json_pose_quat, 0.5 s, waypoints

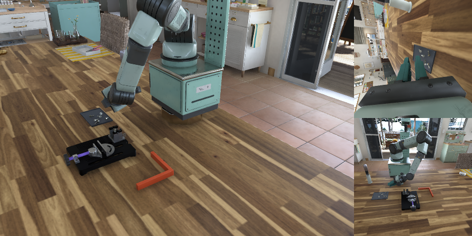R 306 -100 111, -11 -87 -49, -26 50 -83, 16. Camera 706 935 613, -51 -71 -47, -81 58 1
{"arm": {"position": [0.306, -0.100, 0.111], "rotation": [0.114, 0.088, -0.857, 0.494], "gripper": 0.016}}

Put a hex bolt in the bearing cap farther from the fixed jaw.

{"arm": {"position": [0.308, -0.127, 0.098], "rotation": [0.211, 0.344, -0.784, 0.472]}}
